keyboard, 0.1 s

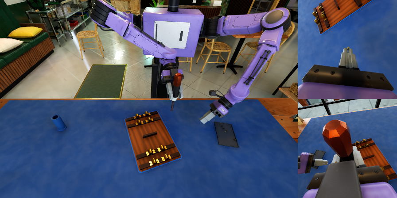R 131 405 465, 15 51 -85, -98 0 -18, 35. L 301 568 461, -63 75 -20, 21 41 89, 3. Base. Camera 634, 1 68 74, 100 -2 0

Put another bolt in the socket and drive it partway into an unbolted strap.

R> x9 L> a12 r2 w2 i3 q2 j6 z3
